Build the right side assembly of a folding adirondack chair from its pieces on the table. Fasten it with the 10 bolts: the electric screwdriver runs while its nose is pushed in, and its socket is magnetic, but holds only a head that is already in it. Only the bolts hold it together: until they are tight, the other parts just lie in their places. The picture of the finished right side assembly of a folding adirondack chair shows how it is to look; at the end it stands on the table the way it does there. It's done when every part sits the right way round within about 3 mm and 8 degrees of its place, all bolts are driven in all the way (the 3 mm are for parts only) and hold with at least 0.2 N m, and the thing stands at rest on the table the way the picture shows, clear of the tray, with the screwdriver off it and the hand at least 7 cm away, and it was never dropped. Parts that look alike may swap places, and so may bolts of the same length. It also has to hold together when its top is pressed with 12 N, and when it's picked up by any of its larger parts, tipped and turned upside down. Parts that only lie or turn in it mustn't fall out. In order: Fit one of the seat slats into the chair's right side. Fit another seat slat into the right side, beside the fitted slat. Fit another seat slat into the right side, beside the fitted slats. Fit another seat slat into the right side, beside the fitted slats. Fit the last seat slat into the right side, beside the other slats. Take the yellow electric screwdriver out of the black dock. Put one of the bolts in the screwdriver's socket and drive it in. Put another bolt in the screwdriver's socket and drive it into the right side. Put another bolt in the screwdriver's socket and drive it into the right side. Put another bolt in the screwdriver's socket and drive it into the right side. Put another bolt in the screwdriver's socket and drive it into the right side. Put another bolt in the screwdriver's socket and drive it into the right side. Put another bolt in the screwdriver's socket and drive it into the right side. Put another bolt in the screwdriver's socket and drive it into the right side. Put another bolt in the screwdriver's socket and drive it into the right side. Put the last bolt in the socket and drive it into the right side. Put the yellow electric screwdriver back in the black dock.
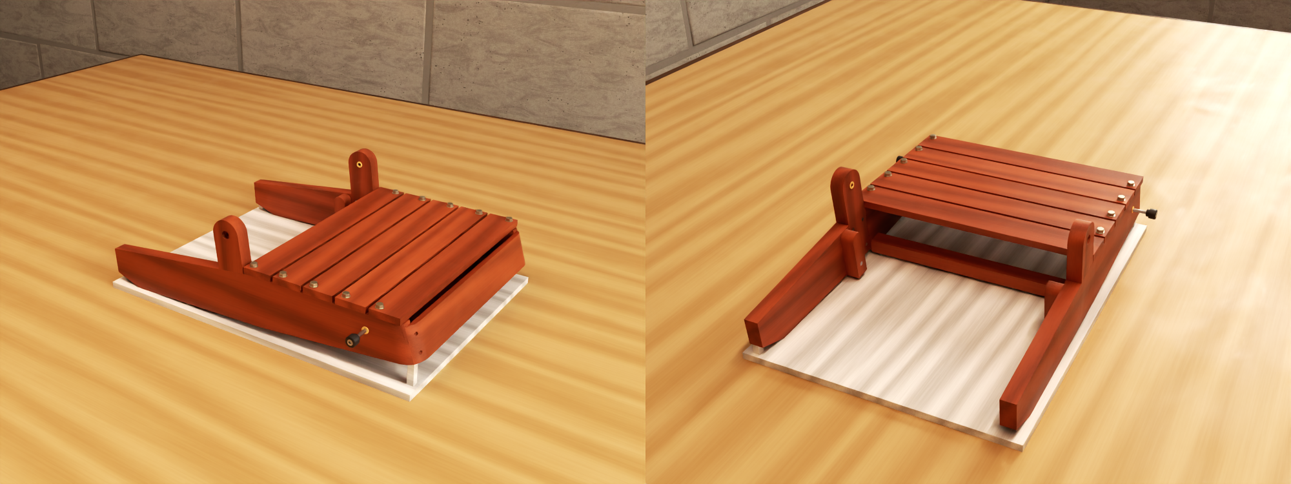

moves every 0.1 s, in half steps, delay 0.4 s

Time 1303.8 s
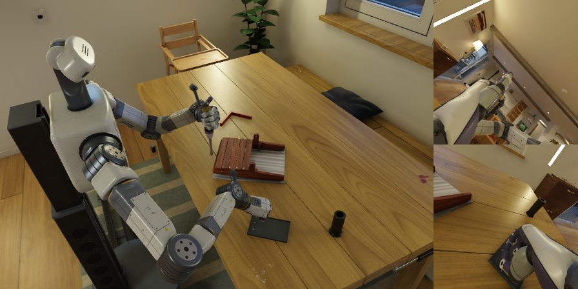C539 R521752449500598521600500503000t518541605i519554607m506545563r489543556l478542551e463686364 L473657475460476412411533532000t569407580i522451586m505458581r489459578l471455574e408720557

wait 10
Ri501494496
hold
hold
hold
hold
hold
Rt501504498
R496494503502498502500t501508496i502490493m500500501r500500501l500500501
R489488506505496503500t502511494i503488491
R478474516509490507500
R466464526514486510500i502487491r500500499
R455450536519480515500m500500499l501500499
R446442540521476519500e499464482
R440436543523472518500
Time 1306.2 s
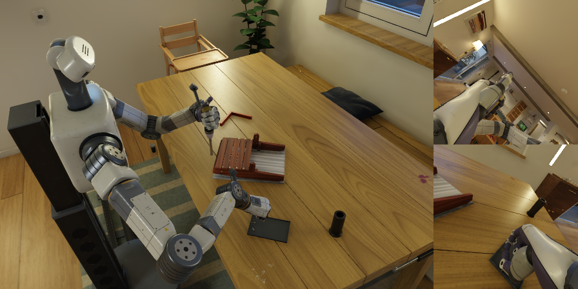C539 R521751450498598522600501504000t518541605i520554607m506545563r490543556l478542551e462685364 L473657476460476412411533532000t569407580i522451586m505458581r489459578l471455574e408720557

R439436545525472518500
R437434549526472520500
R437432549526472520500
R437434549526472520500
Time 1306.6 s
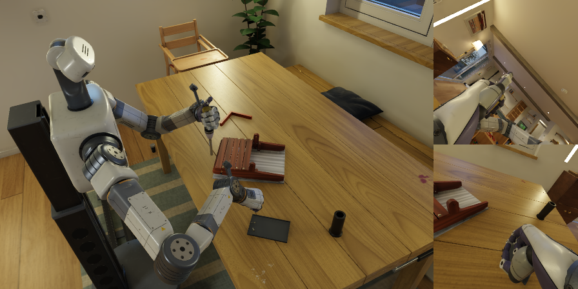C539 R512742456486594532598509517000t518541606i519554607m506545563r490543556l478542551e462680361 L473657475460476412411533532000t569407580i522451586m505458581r489459578l471455574e408720557

R439434549526472520500
R445440546521474519500
R454450538519478515500
R464466526514484512500
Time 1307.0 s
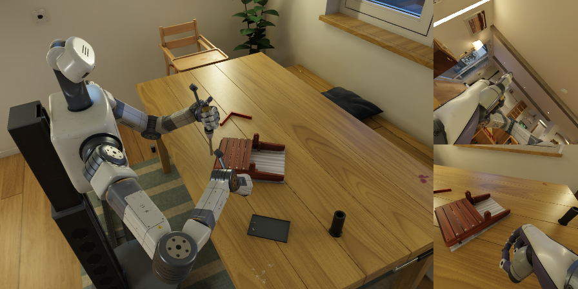C539 R499729466468585543591516538000t518541606i519554607m506545563r490543556l478542551e462676359 L473657475460476412411533532000t569407580i522451586m505458581r489459578l471455574e408721557

R476478516510490509500
R487488508505494505500
hold
Ri503487490
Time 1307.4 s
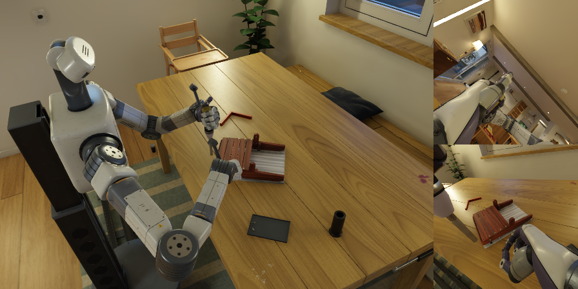C539 R487716475450573547581519555000t518541606i519554607m506545563r490543556l478542551e463675360 L473657476460476412411533532000t569407580i522451586m505458581r489459578l471455574e408721557

hold
hold
hold
hold
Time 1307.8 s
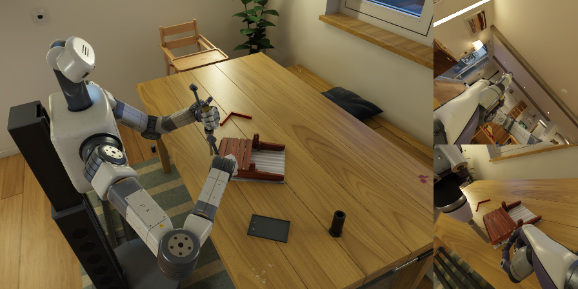C539 R484713477445569548577520560000t518541606i519554607m506545563r490543556l478542551e464676361 L473657475460476412411533532000t569407580i522451586m505458581r489459578l471455574e408721557

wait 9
R500500502500500502500
R500502502501498506500
R501502504502496512500
R501502504503494518500
R503504506504490526500
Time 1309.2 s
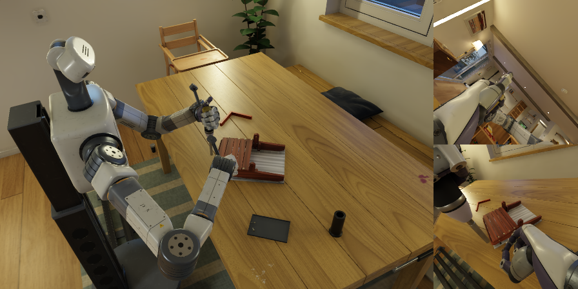C539 R484713477445569548577520560000t518541606i519554607m506545562r490543556l478542551e464676361 L473657475460476412411533532000t569407580i522451586m505458581r489459578l471455574e408721557

R501504508505488532500t501511494
R502504510506488535500
R502504512506488537500
R500506512506486537500
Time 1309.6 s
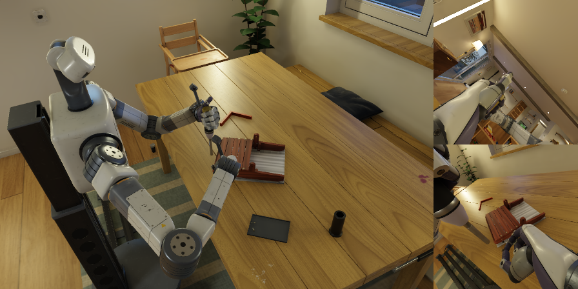C539 R484713478438562547573526563000t518541606i519554607m506545562r490543556l478542551e465677362 L473657475460476412411533532000t569407580i522451586m505458581r489459578l471455574e408721557

R500506510506486537500e519526537
R500504510506486535500
R500504510506486535500
R498506511506486537500
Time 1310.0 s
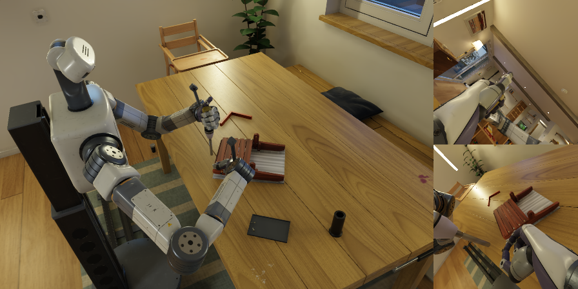C539 R483714480420543543559540570000t518541606i519554607m506545562r490543556l478542551e468683368 L473657475460477412411533532000t569407580i522451586m505458581r489459578l471455574e408721557

R500506510506486537500
R500506510506486537500
R498506511506486537500
R496508511506486537500
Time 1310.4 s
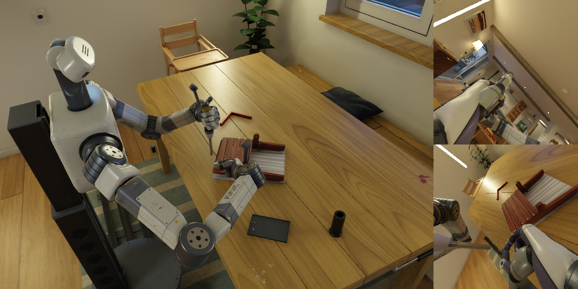C539 R483714482409520536541549577000t518541606i519554607m506545562r490543556l478542551e471688375 L473657475460477412411533532000t569407580i522451586m505458581r489459578l471455574e408720557

R496506511506486535500
R492504512504488534500
R488500510503490532500
R483496509504492526500
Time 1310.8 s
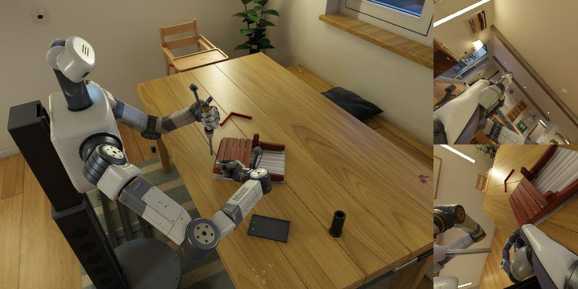C539 R482714483404493527519554582000t518541606i519554607m506545562r490543556l478542551e473695384 L473657475460476412411533532000t569407580i522451586m505458581r489459578l471455574e408720557

R481490507503492518500
R483488507502496510500
R490492504501498504500
R496496501t501511495
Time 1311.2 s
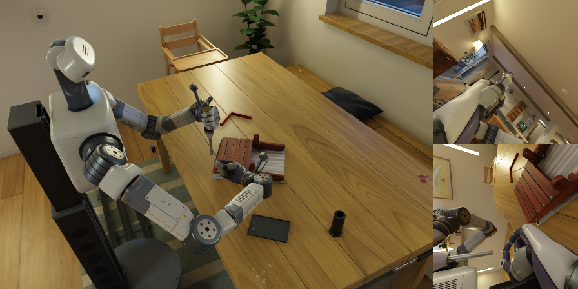C539 R481714485406471519500554584000t518541606i519554607m506545562r490543556l478542551e473701392 L473657476460476412411533532000t569407580i522451586m505458581r489459578l471455574e408720557

R496498501
Ri503487489
hold
hold
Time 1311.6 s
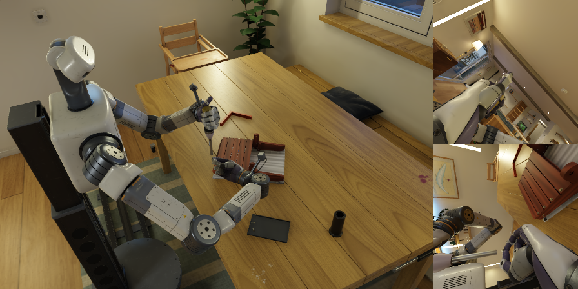C539 R478711486408464516495552585000t518541606i519553607m506545562r490543556l478542551e473703393 L473657476460477412411533532000t569407580i522451586m505458581r489459578l471455574e408720557

Ri503486489
hold
hold
hold
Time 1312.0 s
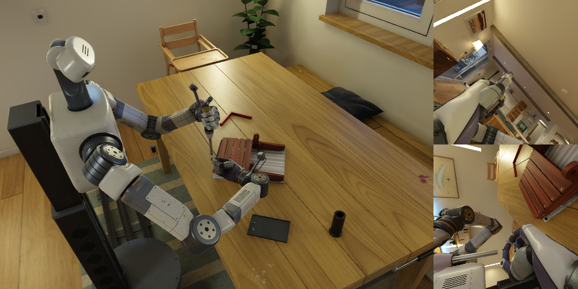C539 R478711486408465516495552585000t518542606i519554608m506545562r490543556l478542551e473703393 L473657476460476412411533532000t569407580i522451586m505458581r489459578l471455574e408720557

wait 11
R500498500
R500494500502500500500
R502490500504500499500t501510495
R502490500
R500492500
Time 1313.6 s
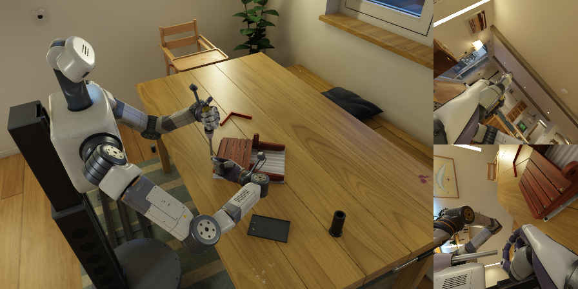C539 R478711486408465516495552585000t518541606i519554608m506545562r490543556l478542551e473703393 L473657475460476412411533532000t569407580i522451586m505458581r489459578l471455574e408720557

R500494500
R500496500
R500496500
R500496500
